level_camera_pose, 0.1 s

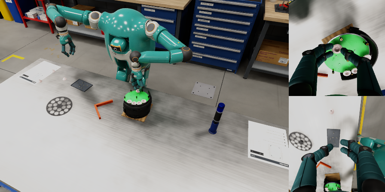R -547 755 1296, 0 100 0, 44 0 90, 17, tips 0 -18 145, 12 17 146, -12 17 146. L -46 868 1035, 4 100 -6, 64 -7 -77, 18, tips 0 18 146, 12 -17 147, -12 -17 147. Base. Camera 1007, 0 67 74, 100 1 0
R363689574500600500544500590017t500500500i500500500m500500500 L488717509504600494564493423018t500500500i500500500m500500500 B500500500

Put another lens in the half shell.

R363689574500600500544500590018 Lm500499500
